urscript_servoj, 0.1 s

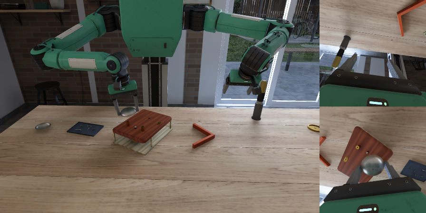R joints 65 34 -80 109 -108 86 -122, 510 -78 148, -2 13 -99, 25 -96 -13, 69. L joints 73 63 -83 101 104 -111 38, 443 389 215, -60 -1 -80, -2 -100 3, 94. Torso joints 692. Base. Camera 1284 92 537, -90 -4 -43, -4 100 -1
servoj([1.1339, 0.5852, -1.4045, 1.8990, -1.8883, 1.4926, -2.1277]) # right
rq_move(95) # right
servoj([1.2704, 1.1025, -1.4559, 1.7544, 1.8145, -1.9337, 0.6712]) # left
rq_move(38) # left
set_torso([0.692])
set_base([0.000, 0.000, 0.0000])

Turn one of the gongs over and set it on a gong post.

servoj([1.1487, 0.5419, -1.4601, 1.8743, -1.9424, 1.5513, -2.1031]) # right
rq_move(117) # right
servoj([1.2614, 1.1479, -1.4634, 1.7877, 1.6860, -1.9293, 0.4993]) # left
rq_move(44) # left
